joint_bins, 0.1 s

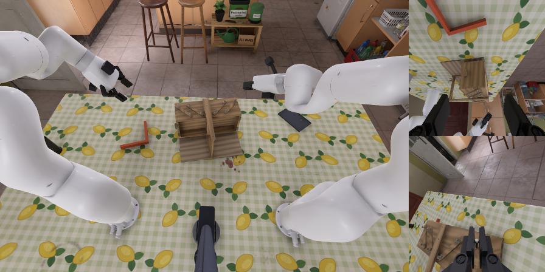R joints 34 -7 -22 138 89 30 -74, 552 -164 234, 52 65 -55, 36 -75 -55, 6. L joints 20 -4 -40 120 31 78 61, 479 353 256, 0 -57 -82, 100 0 0, 75. Camera -89 3 796, 55 2 -83, 4 -100 0

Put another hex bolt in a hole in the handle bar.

132 129 134 129 157 128 90 0 128 128 128 128 128 128 128 215
